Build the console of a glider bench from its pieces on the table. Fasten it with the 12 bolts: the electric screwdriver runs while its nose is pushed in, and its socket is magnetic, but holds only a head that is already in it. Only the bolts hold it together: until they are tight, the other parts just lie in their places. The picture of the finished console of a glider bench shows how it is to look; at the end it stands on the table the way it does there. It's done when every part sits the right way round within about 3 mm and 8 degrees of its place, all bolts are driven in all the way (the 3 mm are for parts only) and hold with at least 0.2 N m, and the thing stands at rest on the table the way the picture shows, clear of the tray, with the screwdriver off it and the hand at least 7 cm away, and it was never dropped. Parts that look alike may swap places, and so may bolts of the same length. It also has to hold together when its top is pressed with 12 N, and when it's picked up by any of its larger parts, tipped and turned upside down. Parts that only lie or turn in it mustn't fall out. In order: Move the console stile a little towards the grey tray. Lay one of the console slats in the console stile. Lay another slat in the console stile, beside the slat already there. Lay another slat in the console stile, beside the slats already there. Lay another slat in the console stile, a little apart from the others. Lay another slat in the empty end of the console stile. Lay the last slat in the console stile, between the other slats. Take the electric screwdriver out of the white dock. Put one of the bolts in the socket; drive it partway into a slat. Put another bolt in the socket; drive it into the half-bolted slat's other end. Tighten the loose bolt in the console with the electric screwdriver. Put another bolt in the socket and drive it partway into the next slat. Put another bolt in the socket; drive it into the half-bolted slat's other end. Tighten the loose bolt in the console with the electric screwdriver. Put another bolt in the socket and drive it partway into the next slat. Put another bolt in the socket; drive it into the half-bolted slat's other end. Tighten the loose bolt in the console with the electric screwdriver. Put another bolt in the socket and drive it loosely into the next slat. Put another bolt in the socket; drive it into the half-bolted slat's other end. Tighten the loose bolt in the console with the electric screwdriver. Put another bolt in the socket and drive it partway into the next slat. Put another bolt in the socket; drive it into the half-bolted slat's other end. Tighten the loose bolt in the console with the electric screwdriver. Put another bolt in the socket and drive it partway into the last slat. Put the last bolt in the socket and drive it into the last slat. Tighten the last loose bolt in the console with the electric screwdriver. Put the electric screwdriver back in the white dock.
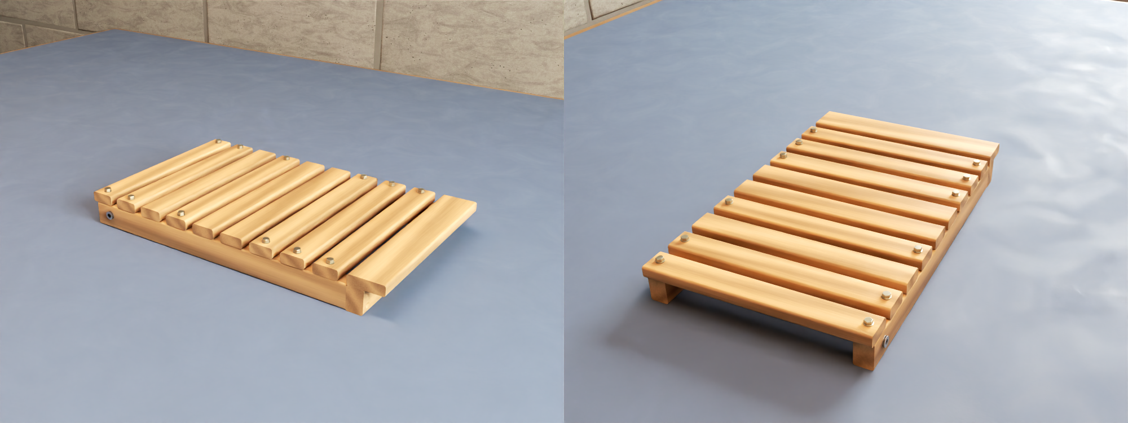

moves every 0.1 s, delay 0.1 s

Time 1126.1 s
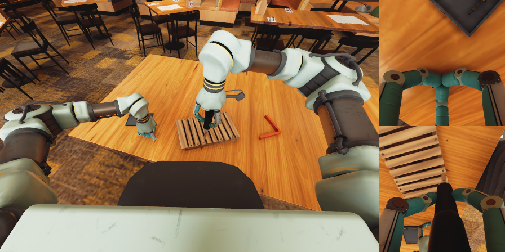C555 R515597328500600500448500414022t500484646i522512646m486508646e584549322 L446651342500600500537500593003t500509633i508495632m491495632e387575307

Lt500505500i504497500m496498500
Lm497498500
Lt500503500i502499501
Lt500502500m499499501
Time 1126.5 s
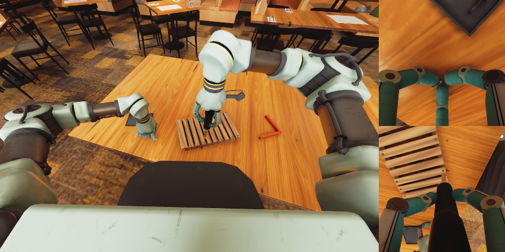C555 R515597328500600500448500414022t500484646i522512646m486508646e584549322 L446651342500600500537500593013t500514633i512493632m487493632e387575307

L500498499i501500501
L500497499
L500489499500503500500
L500482499500508500500
L499481497500524500500
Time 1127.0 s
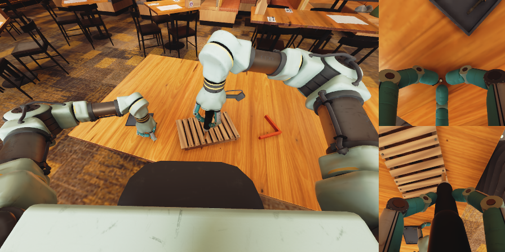C555 R515597328500600500448500414022t500484646i522512646m486508646e584549322 L446648342501600500540500592013t500515633i512493632m487493633e387574307

L498485495500539500500
L497489493500551500500
L497491492500555500500
L497491491500557500500
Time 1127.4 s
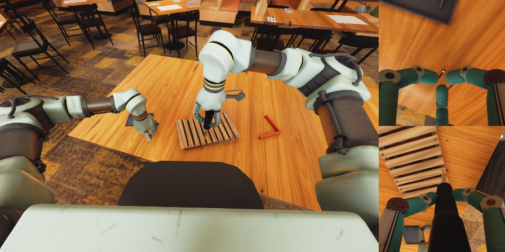C555 R515597328500600500448500414022t500484646i522512646m486508646e584549322 L445644341500600500579500561013t500515633i512493632m487493633e385568307

L497491491500554500500
L498493494500539500500
L499495496500521500500
hold
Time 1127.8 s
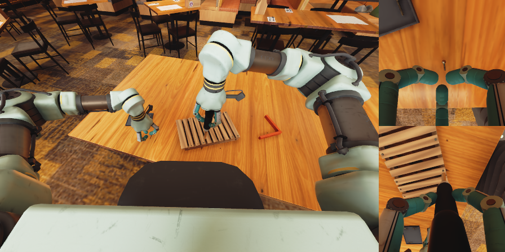C554 R515597329500600500448500414022t500484646i522512646m486508646e584549322 L444642339500600500599500516013t500515633i512493632m487493633e384563307

hold
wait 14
L501499499
L502506498500494500500
L504516497501486500500
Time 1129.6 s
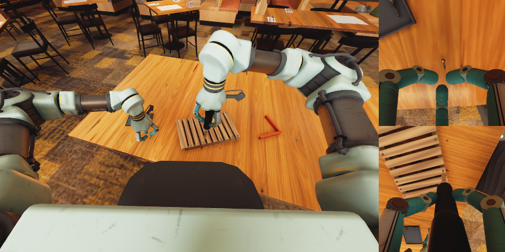C555 R515597329500600500448500414022t500484646i522512646m486508646e584549322 L444642339500600500599500515013t500515633i512493632m487493633e384564307

L505522497501483500500
L504521497
L502516498
L501512498500498500500
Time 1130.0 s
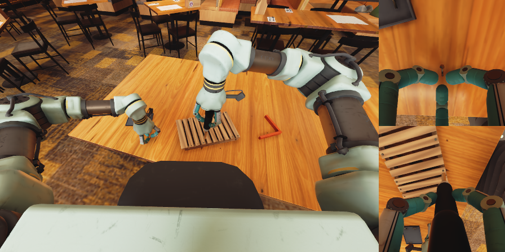C555 R515597329500600500448500414022t500484646i522512646m486508646e584549322 L445649338500600500595500530013t500515633i513493632m487493633e385569307

L501508498
Lt500499500i499500500m501500500
Rm525488483 Lt500495500i496502500m504502500
hold
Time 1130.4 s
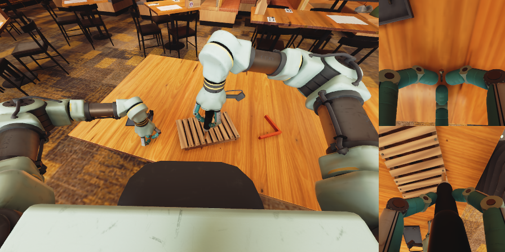C554 R515597329500600500448500414022t500484646i522512646m486508646e584549322 L445651338500600500595500531013t500514632i512493632m487492632e386570308

hold
Lt500496501i497502501m503502501
Li497502501m503502501
Lt500496501i497502501m503502501
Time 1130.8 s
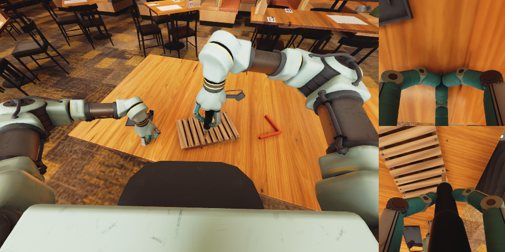C554 R515597329500600500448500414022t500484646i522512646m487508646e584549322 L445651338500600500595499531003t500508632i508495632m491495632e386570308

Lt500496500i496503500m504502500
Lt500501500i501500500m504503500
Lt500499499i499501499m501501499
Lt500497498i496503497m503502497
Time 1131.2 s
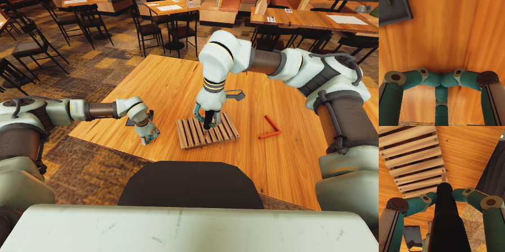C554 R515597329500600500448500414022t500484646i522512646m487508646e584549322 L445651338500600500595500531000t500507632i508495632m493496633e386570308

L500497499t500496498i495503497m504502497
L500487500
L499478500m504503497
L499471499
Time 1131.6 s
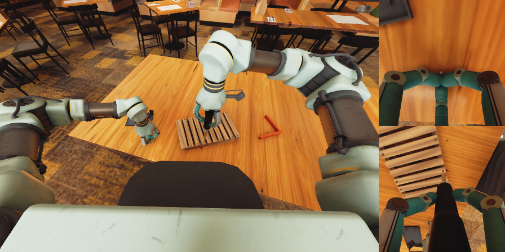C555 R515597329500600500448500414022t500484646i522512646m487508646e584549322 L445648338500600500595500531000t500507632i507495632m493495632e385568307

L499476498
hold
hold
hold
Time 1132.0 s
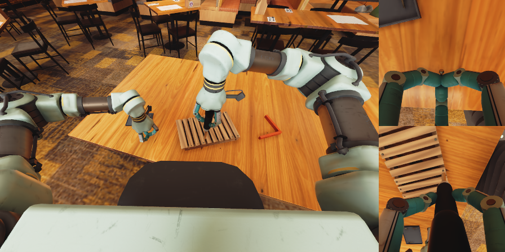C554 R515597329500600500448500414022t500484646i522512646m487508646e584549322 L445643338500600500595500531000t500507632i507495632m493495632e384565307

hold
hold
hold
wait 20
R501491499 L501491499
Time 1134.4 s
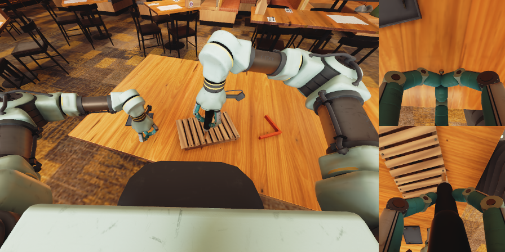C555 R515597328500600500448500414022t500484646i522512646m487508646e584549322 L445643338500600500595500531000t500507632i507495632m493495632e384565307

R501479498 L501477499
R500463498 L503465500504505498500
R499449497 L506461499510513494500
R494441500500501500500 L510464500518523488500
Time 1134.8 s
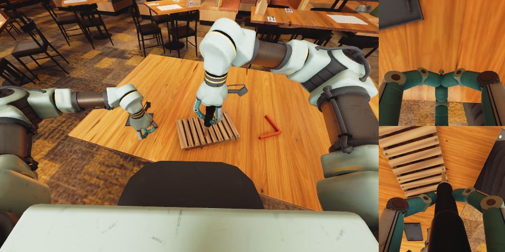C555 R515588328500600500448500414022t500484646i522512646m487508646e583542322 L446634338503600504596496526000t500507632i507495632m493496632e382560306

R487440504500502500500 L513470500524532483500
R475446509500504500500 L515473500528537480500
R464455514500507500500 L516473501530539479500
R454463518500509500500 L516472502530538478500
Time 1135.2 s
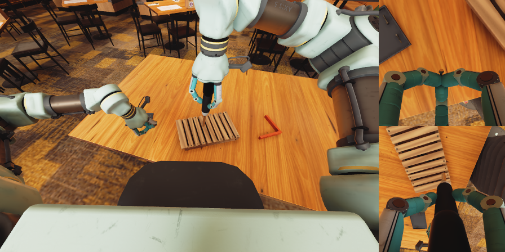C554 R508570331500600500445500417022t500484646i522512646m487508646e575529322 L451624340529592526595475483000t500507632i507495632m493496632e371560294

R449469522500509500500 L516472503529536476500
R450474522500509501500 L516473504526529474500
R455479521500508501500t501520489e448488500 L515474505522521472500
R460483518501508501500t501520489 L514476505517514471500
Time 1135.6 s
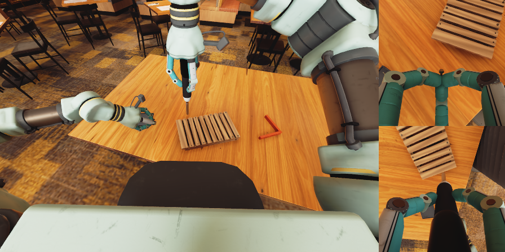C554 R492561339500600499436499423022t500484646i522512646m487508646e558521322 L458615341564569534572462442000t500507632i507495632m493496632e364563281

R464485516501507501500t501520489 L513478506514510471500e495523481
R467486515501506500500t501520489 L513480506513508472500
R468486514501506500500t501520489 L512482505512508473500e504546486
R471486513501505500500t501520489 L515483505512508474500
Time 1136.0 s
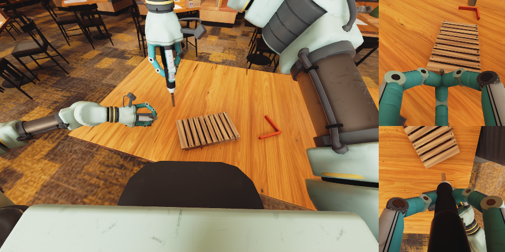C554 R479557345500600499431499428022t500484646i522512646m487508646e543518321 L462608343585540534551452429000t500507632i507495632m493496632e362572275

R476487511501505501500t501520489 L519482506513509473500e520568493
R484493507t501520489 L524484506511507477500
R493504503t501520489 L527490507507504484500
R499514500t501520489 L525495506t500496497i495504496m505503497
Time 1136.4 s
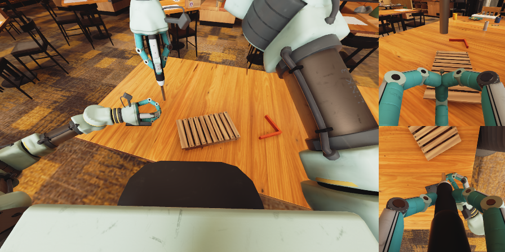C554 R473555348499600500428499431022t500484646i522512646m487508646e534516318 L470602346595512529532450419000t500507632i507495632m493496632e369590274

R502518498t501520489 L517498503t500495497i494504495m505504496
R502514498t501520489 Li493504495m506504496
R501508497t501520489 Lt500496497i495503496m504503497
Rt501520489 Lt500497498i495503497m503502498
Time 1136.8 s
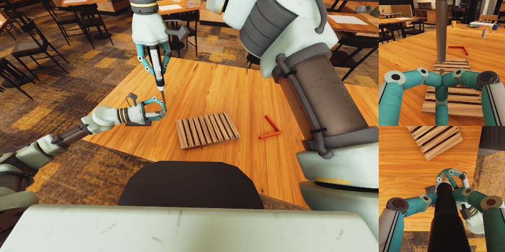C555 R472561348499600500428499431022t500484646i522512646m487508646e535520320 L473602347595510529530450419000t500507632i507495632m494496632e371593276

R501499497500500500500t501520489
Rt501520489 L501498499
Rt501520489 L502498499
Rt501520489
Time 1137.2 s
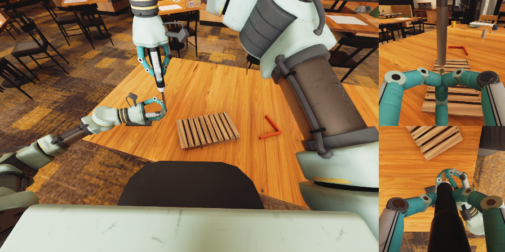C554 R472561348499600500428499431022t500484646i522512646m487508646e536520320 L473602347595510529530450419000t500507633i507496633m494496632e371593276

Rt501520489
Rt501520489
Rt501520489
Rt501520489
Rt501520489
Rt501520489
Rt501520489
Rt501520489
Rt501520489
Rt501520489
Rt501520489
Rt501520489
Rt501520489
Rt501520489
Rt501520489
R501498498500497500500t501520489
R501497498500493500500t501520489
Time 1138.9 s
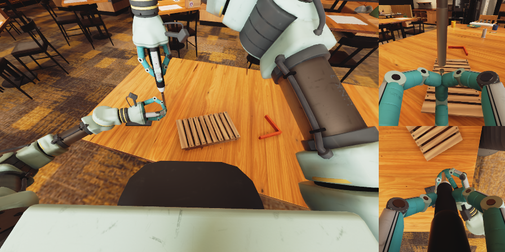C554 R472561348499600500429499430022t500484646i522512646m487508646e536520320 L473602347595510529530450419000t500507633i507496633m494496632e371593276

R501497498500491500500t501520489
Rt501520489
R501498498t501520489
Rt501520489
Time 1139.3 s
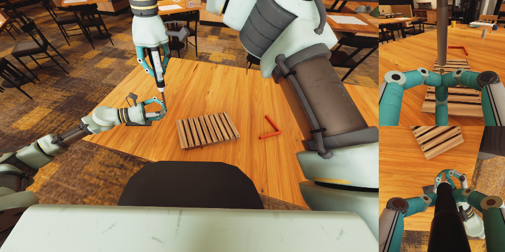C554 R472561348499600500434499425022t500484646i522512646m487508646e536520320 L473602347595510529530450419000t500507633i507496633m494496632e371593276

Rt501520489
Rt501520489
Rt501520489
Rt501520489
Rt501520489
Rt501520489
Rt501520489
Rt501520489
Rt501520489
Rt501520489
Rt501520489
Rt501520489m525489483
Rt501520489
Rt501520489
Rt501520489
Rt501520489
Rt501520489
Rt501520489
Rt501520489
Rt501519489m525488483
Rt501519489
Rt501520489
Rt501520489
Rt501520489
Rt501520489
Rt501519489
Rt501519489
Rt501520489
Rt501520489
Rt501520489
Rt501519489 L501497499
Rt501519489 L501494498
Rt501520489 L501493498
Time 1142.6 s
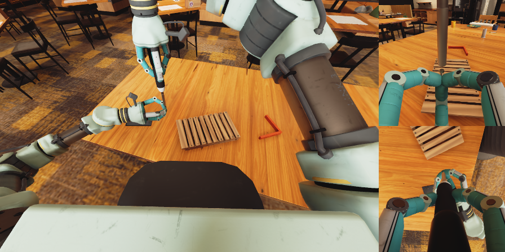C554 R472561348499600499434499425022t500484646i522512646m487508646e535520320 L473601346595510529530450419000t500507633i507496633m494496632e371593276

Rt501520489
Rt501519489
Rt501519489i472485483
Rt501519489
Rt501520489
